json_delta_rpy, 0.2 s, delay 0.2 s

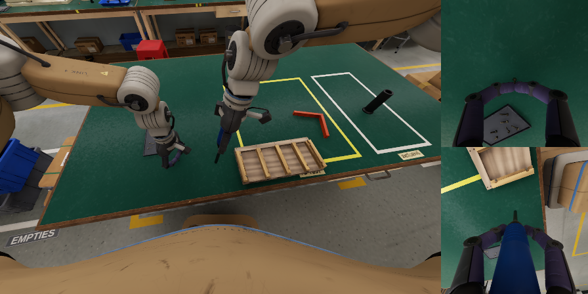R 343 -6 164, -3 18 -98, -98 16 6, 24, tips 0 -20 146, 0 21 147. L 363 168 18, 0 0 -100, -91 42 0, 0, tips 0 7 129, 0 -6 130. Base. Head 0 57. Camera 99 1 518, 54 0 -84, 0 -100 0

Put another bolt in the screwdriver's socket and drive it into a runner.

{"right": {"grip": 0.07}, "left": {"position": {"x": -6.5, "y": -12.2, "z": 0.3}, "rotation": {"roll": -4.0, "pitch": -0.4, "yaw": 4.2}}}
